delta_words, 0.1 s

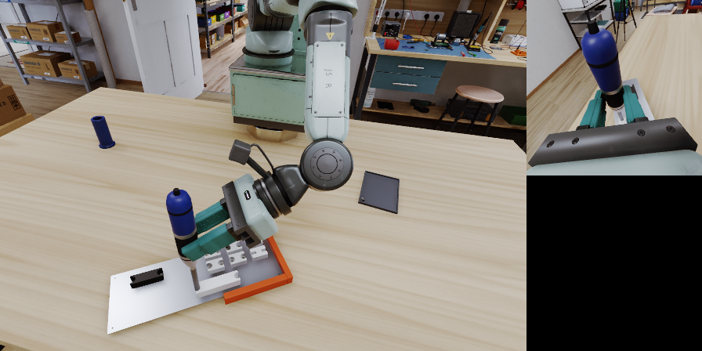R -96 333 268, -86 45 -25, -28 0 96, 32. Camera 1247, 2 61 79, 100 -3 0

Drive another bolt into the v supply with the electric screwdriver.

R down 2 tipaway 0 close 32
